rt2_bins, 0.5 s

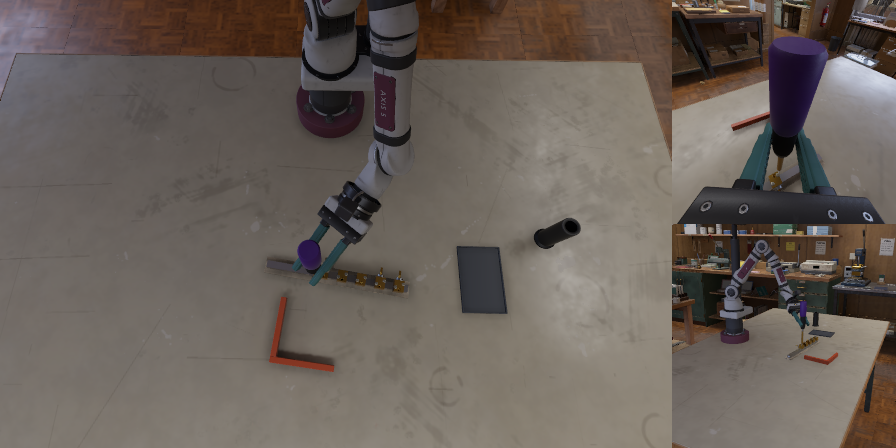R 452 -35 166, 66 -55 -51, -64 -77 0, 29. Camera 559 9 781, -30 1 -95, -1 100 1

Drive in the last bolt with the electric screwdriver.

0 123 135 126 128 128 128 255
